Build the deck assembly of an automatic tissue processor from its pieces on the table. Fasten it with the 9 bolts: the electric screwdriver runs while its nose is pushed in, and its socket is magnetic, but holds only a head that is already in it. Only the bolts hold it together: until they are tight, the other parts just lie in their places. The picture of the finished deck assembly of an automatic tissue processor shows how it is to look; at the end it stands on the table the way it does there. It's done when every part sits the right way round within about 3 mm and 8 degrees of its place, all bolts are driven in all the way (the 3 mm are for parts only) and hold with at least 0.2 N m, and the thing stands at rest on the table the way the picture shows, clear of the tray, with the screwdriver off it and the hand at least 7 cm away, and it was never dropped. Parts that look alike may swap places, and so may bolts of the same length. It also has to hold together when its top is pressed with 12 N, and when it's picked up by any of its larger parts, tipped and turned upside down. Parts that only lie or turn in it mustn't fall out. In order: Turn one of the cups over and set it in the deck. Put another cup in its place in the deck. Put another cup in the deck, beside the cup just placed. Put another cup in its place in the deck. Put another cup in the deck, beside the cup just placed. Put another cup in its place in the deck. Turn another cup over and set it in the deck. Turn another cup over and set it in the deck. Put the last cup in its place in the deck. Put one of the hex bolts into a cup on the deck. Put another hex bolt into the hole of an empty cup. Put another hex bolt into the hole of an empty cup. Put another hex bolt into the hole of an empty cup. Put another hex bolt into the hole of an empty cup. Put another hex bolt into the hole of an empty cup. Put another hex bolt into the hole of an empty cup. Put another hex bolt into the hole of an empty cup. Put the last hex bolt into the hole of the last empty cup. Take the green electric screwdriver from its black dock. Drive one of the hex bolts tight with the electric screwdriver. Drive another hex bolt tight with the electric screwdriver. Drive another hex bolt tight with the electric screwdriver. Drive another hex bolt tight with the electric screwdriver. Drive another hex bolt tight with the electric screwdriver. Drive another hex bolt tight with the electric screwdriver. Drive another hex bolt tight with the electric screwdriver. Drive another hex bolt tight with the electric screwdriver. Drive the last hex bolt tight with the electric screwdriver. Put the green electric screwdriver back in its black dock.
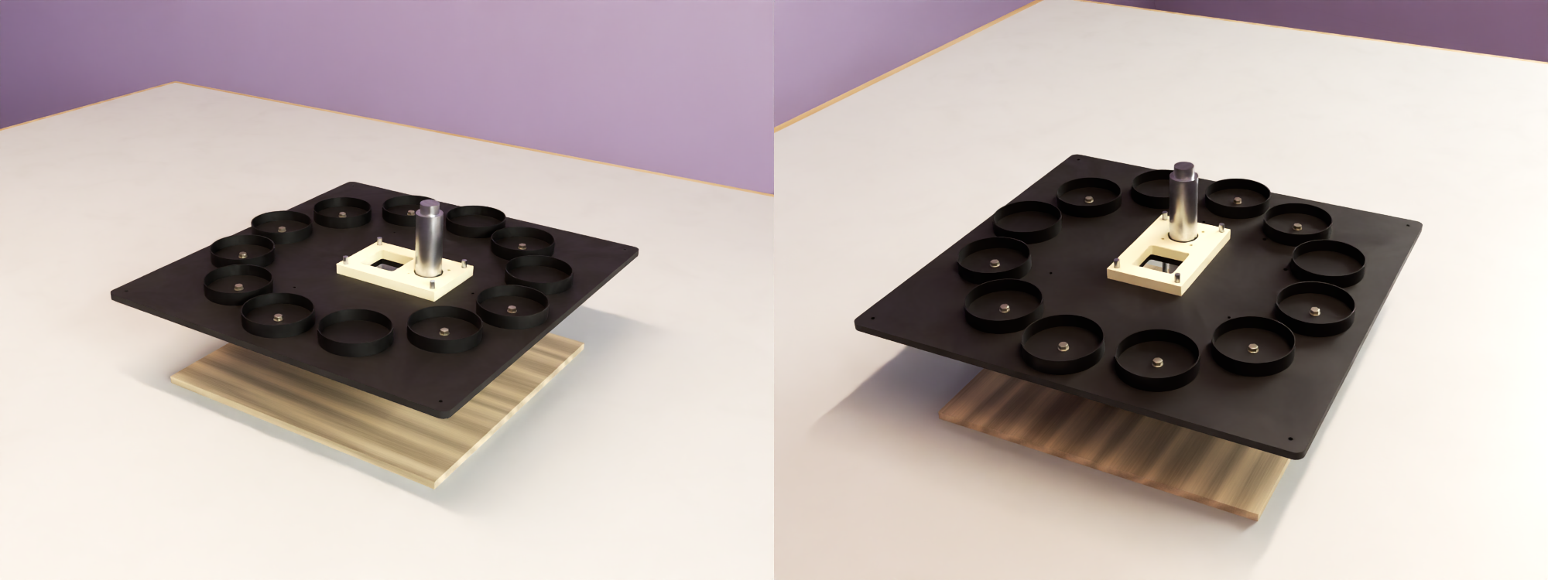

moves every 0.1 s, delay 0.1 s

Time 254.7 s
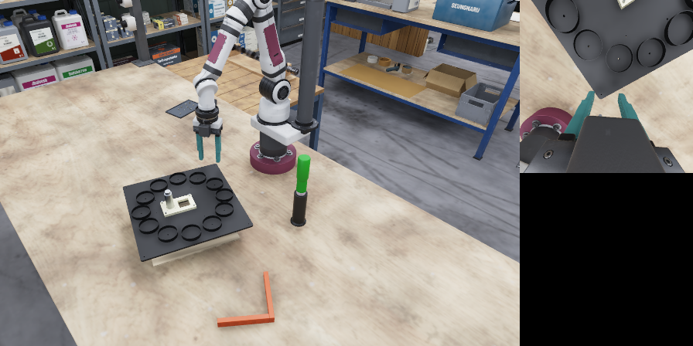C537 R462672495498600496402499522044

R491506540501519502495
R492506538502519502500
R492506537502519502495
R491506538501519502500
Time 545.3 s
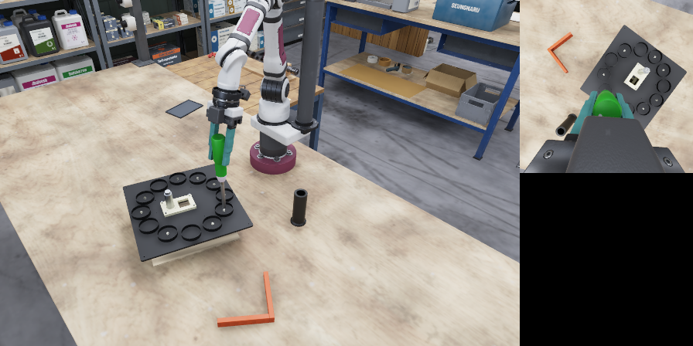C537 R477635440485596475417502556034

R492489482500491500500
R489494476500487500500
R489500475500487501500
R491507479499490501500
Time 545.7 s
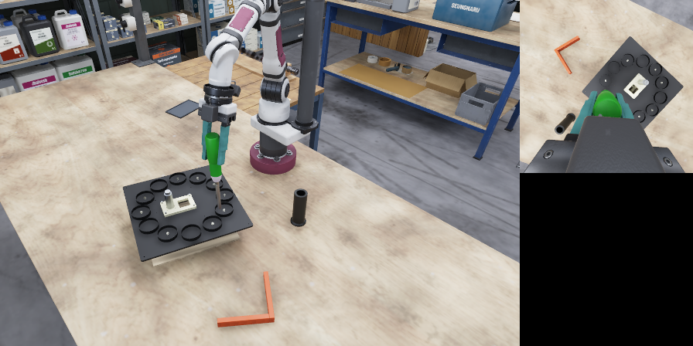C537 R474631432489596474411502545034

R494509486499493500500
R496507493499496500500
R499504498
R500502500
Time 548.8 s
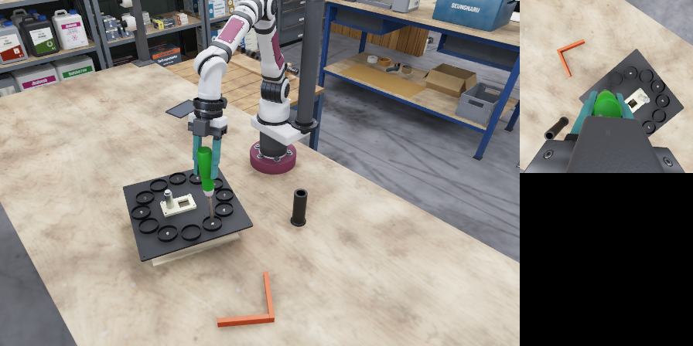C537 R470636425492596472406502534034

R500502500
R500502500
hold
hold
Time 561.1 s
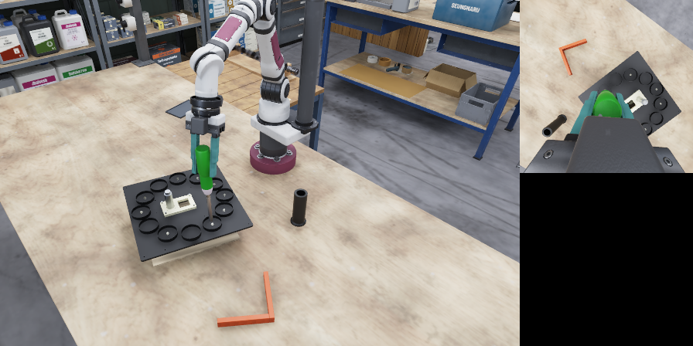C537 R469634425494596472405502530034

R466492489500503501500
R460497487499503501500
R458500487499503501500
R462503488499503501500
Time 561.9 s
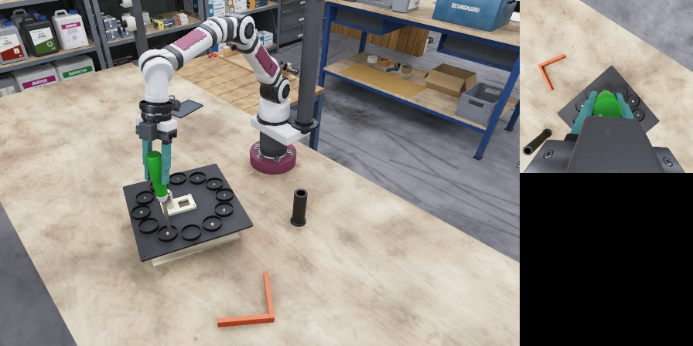C537 R443633417491596472407502536034

hold
R500499500
hold
hold
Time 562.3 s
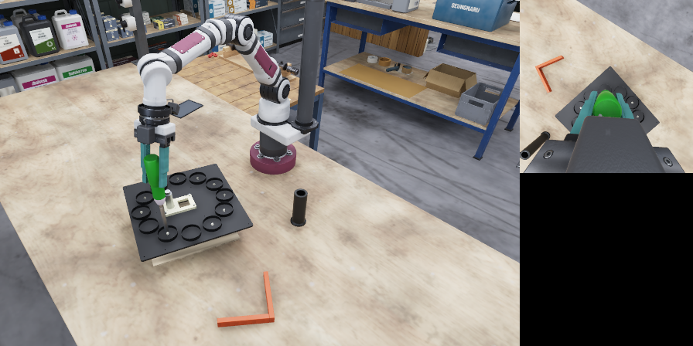C537 R442635417491595472407502536034

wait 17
R500500500
R500501500
R500502500
R500503500
R500503500
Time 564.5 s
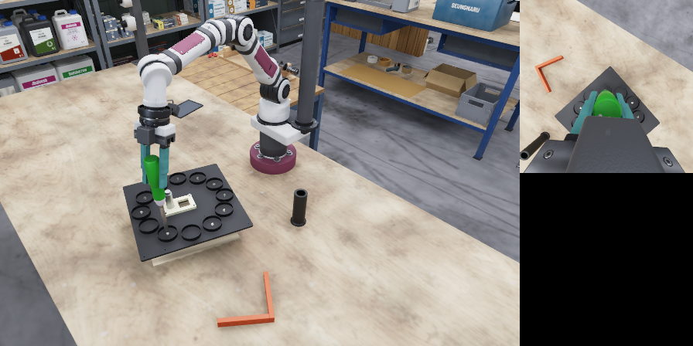C537 R442636416491595472407502536034

R500502500
R500501501
hold
R500500500
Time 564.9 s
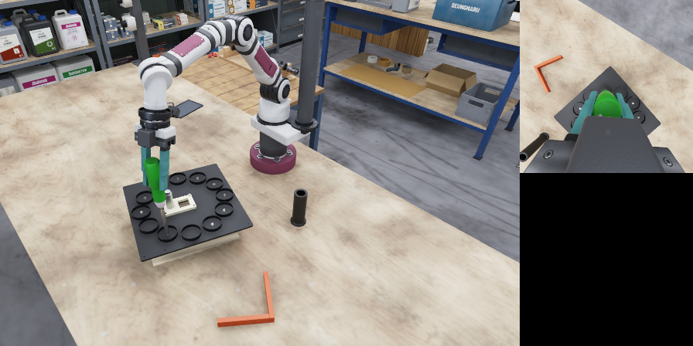C537 R442637416491595472407502536034

R500500500
R500500500
R500501500
R500502500
R500503500
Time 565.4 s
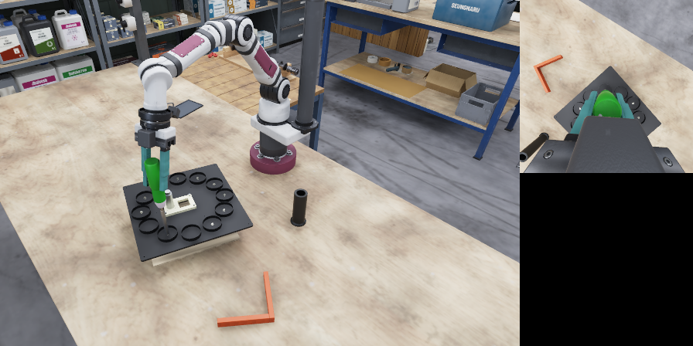C537 R442637416491595472407502536034

R500504500
R500505500
hold
hold
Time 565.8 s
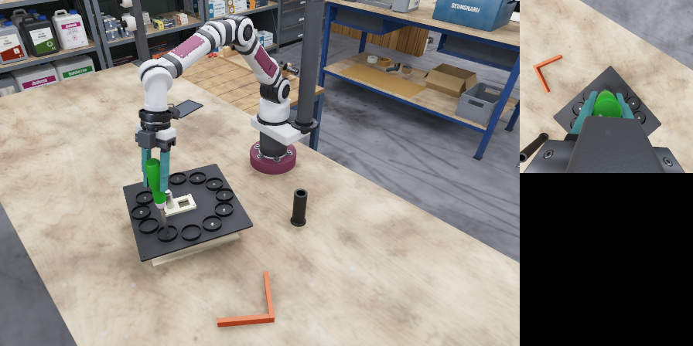C537 R442638417491595472407502536034

R500504500
hold
hold
hold
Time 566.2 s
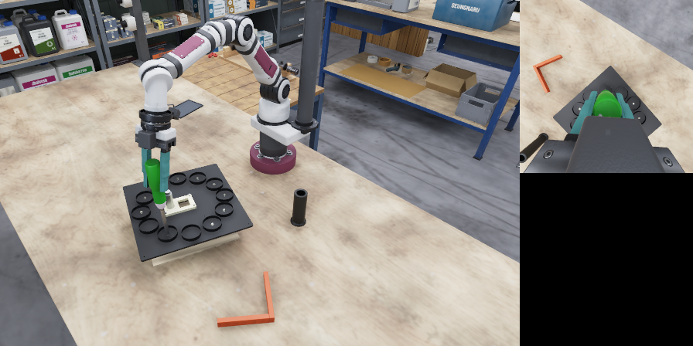C537 R442638417491595471407502536034

hold
R500504500
hold
hold
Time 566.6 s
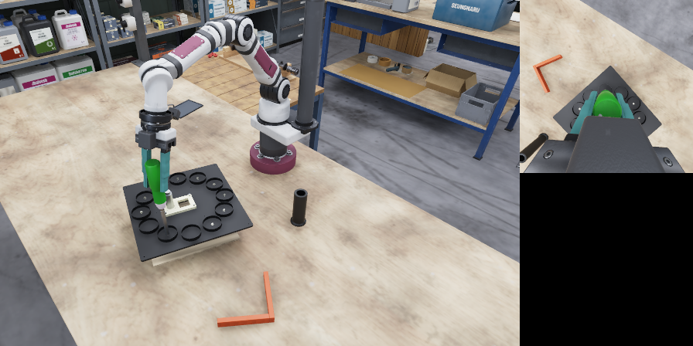C537 R442638417491595471407502536034

R500504500
hold
hold
R500504500
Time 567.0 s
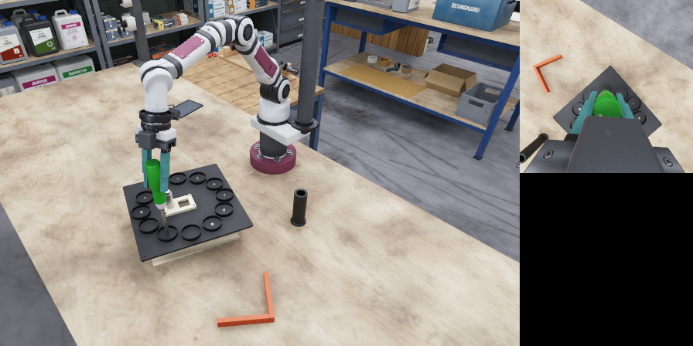C537 R442639417491595471407502536034

hold
hold
R500504500
hold
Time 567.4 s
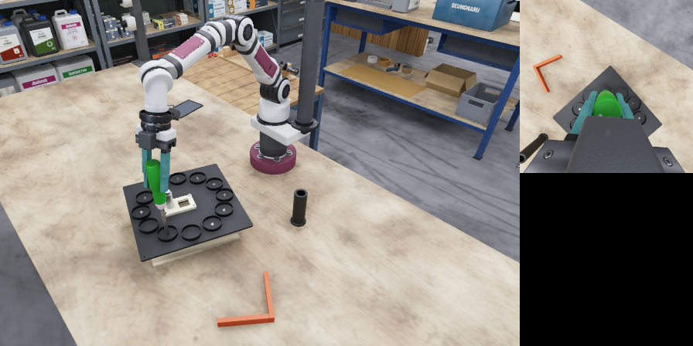C537 R442639417491595471407502536034

hold
R500504500
hold
hold
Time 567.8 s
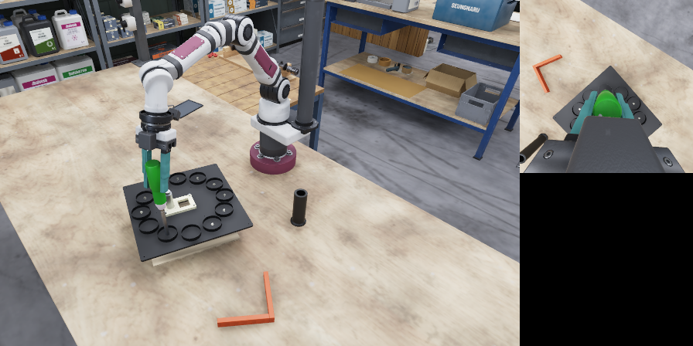C537 R442639417491595471407502536034

hold
hold
hold
hold
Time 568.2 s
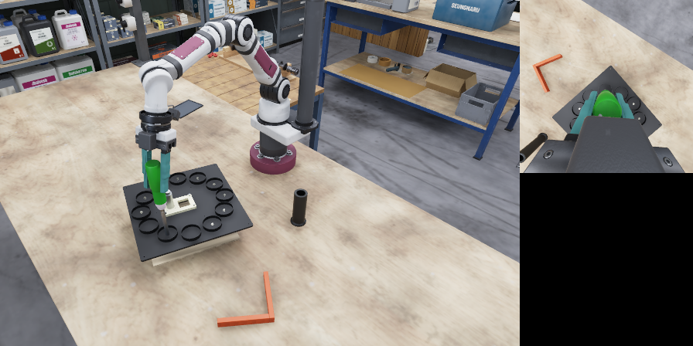C537 R442639417491595471406502535034

hold
hold
R499503500500499500500
R500501500500498500500
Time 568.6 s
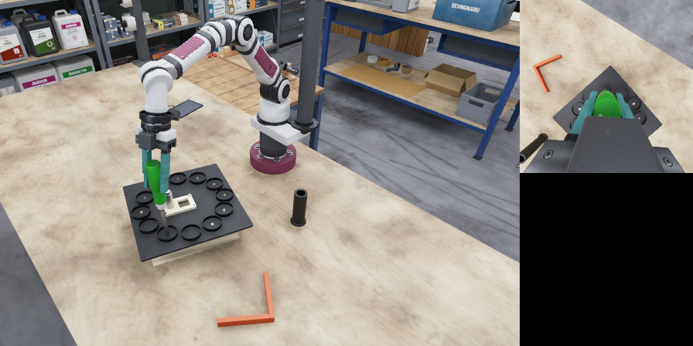C537 R442639417491595471407502536034

R500499500500497501500
R500499500500497501500
R499499500500497500500
R499499500
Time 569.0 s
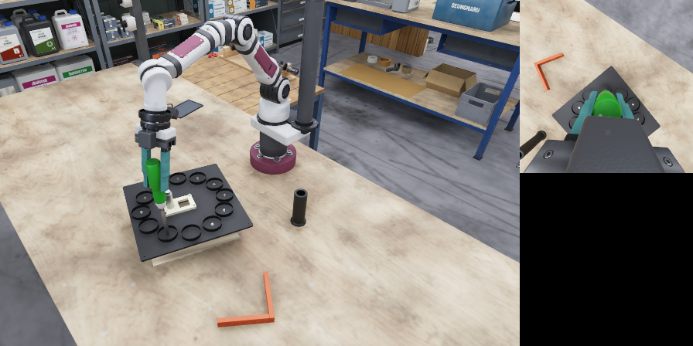C537 R442638417492595471405502532034

R500497500
R500496500
R500495500
R500496500
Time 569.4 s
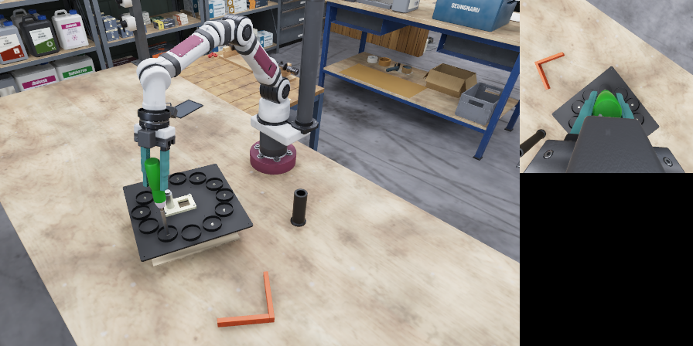C537 R442637417492595471405502531034

hold
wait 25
R500498500
hold
R500496500
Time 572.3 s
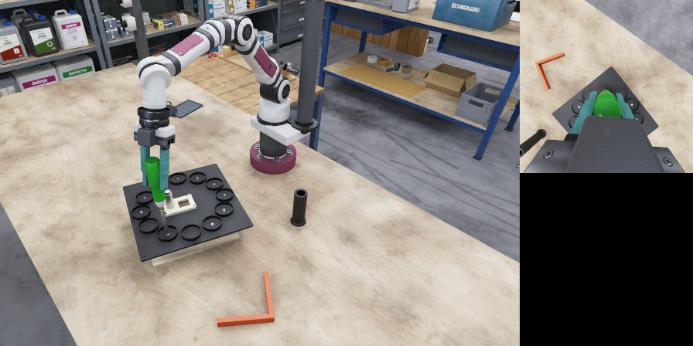C537 R442637417492595471405502531034

R499493501
R496489504500502500500
R490487509500504500500
R482488516500507500500
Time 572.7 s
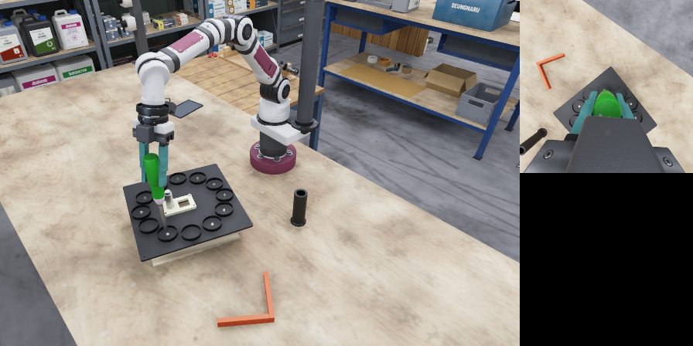C537 R442635417492595471405502531034

R474492524500511500500
R469496529500513500500
R467499530500513500500
R470503527501512500500
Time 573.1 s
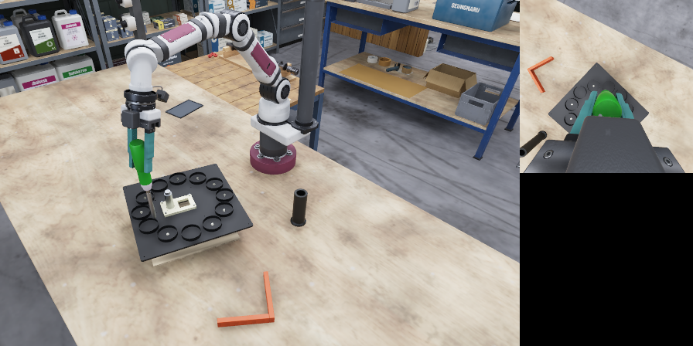C537 R433631425489595472410502543034

R477508522501510501500
R484510515501507501500
R492507508
R497504503
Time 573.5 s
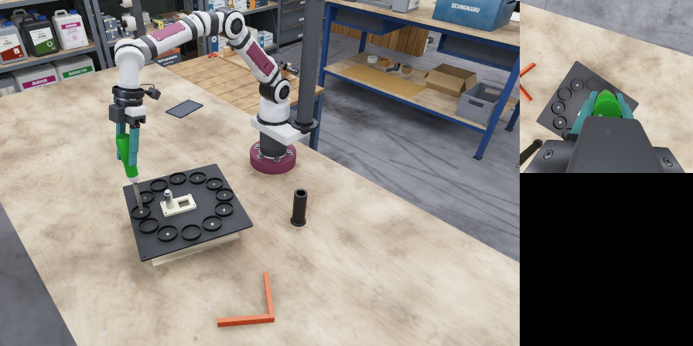C537 R420634436484595475419502558034

hold
R500500500
hold
hold
hold
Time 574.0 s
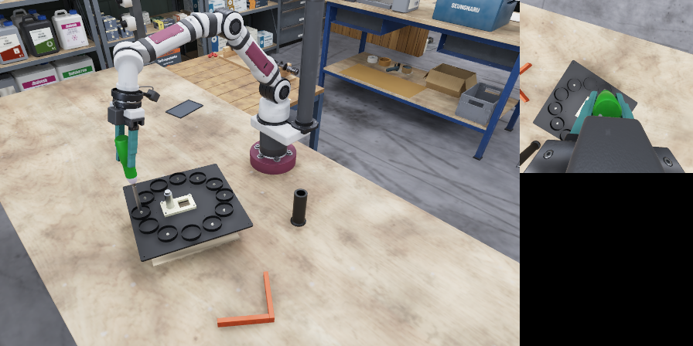C537 R419635437484596475419501559034

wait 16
R501500499
R501502499
R501503500
R501503500
R500502500
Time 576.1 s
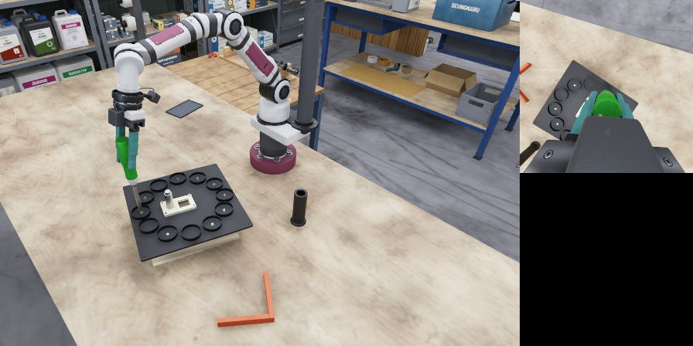C537 R420636436484595475419501559034

R500502500
hold
R500500500
R500500500
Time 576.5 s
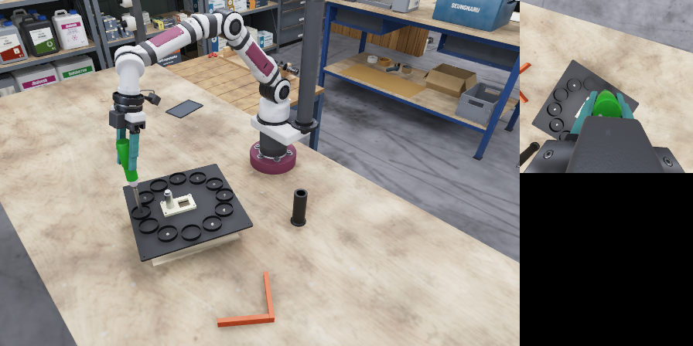C537 R420637436484595475419501559034

hold
R500501500
R500502500
R500503500
R500504500
R500504500
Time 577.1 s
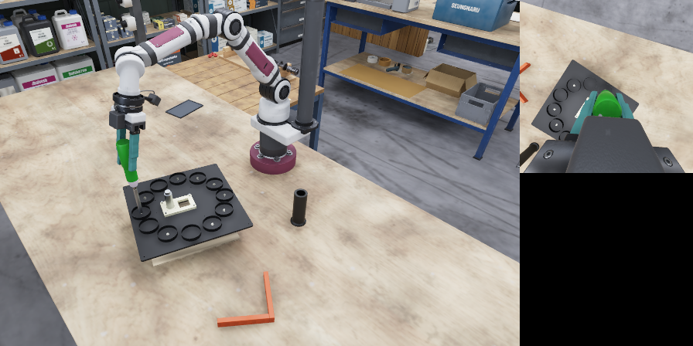C537 R420638436484595475419501559034

R500504500
R500504500
R500504500
hold
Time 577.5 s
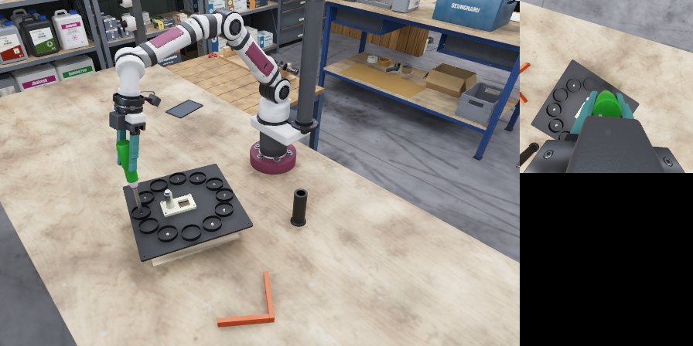C537 R420638436484595475419501559034

R500504500
hold
R500504500
hold
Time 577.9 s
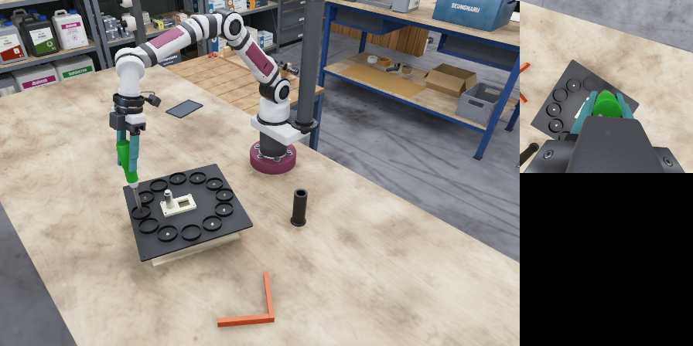C537 R420638436484595475419501559034

hold
R500504500
hold
hold
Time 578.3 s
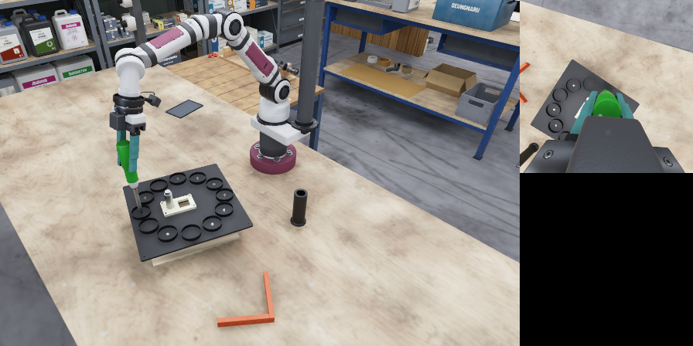C537 R420638436484595475419501559034

R500504500
hold
R500505500
hold
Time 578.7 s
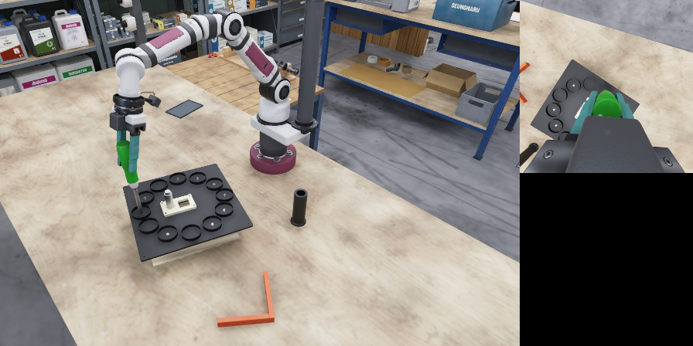C537 R420639436484595475419501559034

hold
hold
hold
R500504501
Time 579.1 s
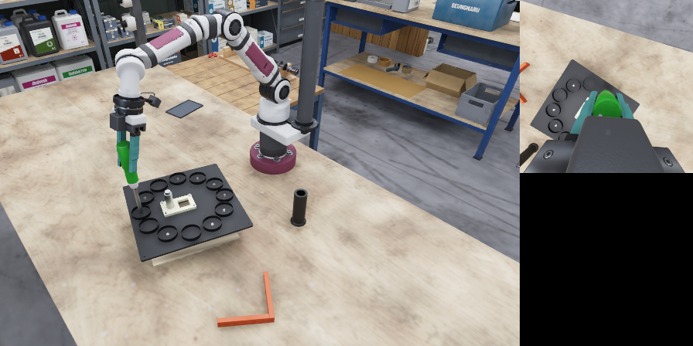C537 R420639436484595475419501559034

hold
R500504500
hold
hold
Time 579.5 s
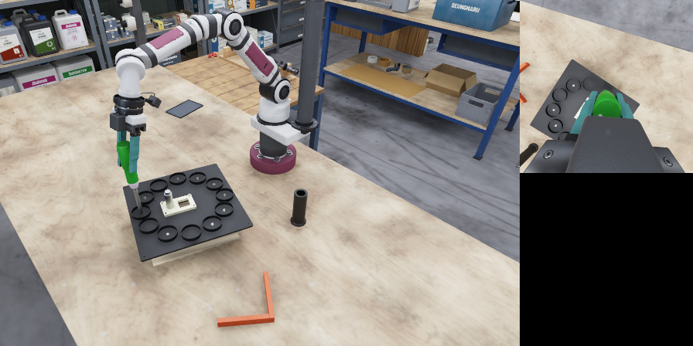C537 R420639436484595475419501559034

hold
hold
hold
hold
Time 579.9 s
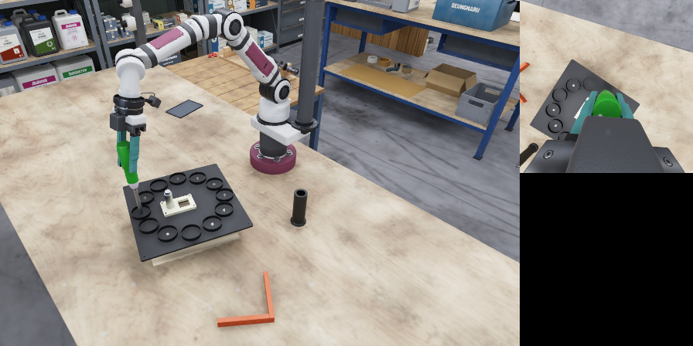C537 R420639436484595475419501559034

hold
R500502500500499500500
R500500500500497500500
R500499500500497500500
R500499500500497500500
